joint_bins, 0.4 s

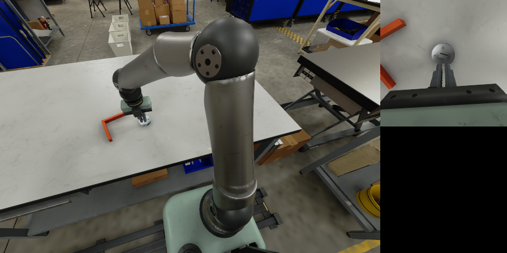R joints 0 22 37 107 -20 53 47, 467 238 49, 9 1 -100, -2 -100 -1, 6. Torso joints 306. Base. Camera 4 131 550, 58 -15 -80, -25 -97 0

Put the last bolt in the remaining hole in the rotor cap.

126 131 126 130 125 123 131 0 128 128 128 128
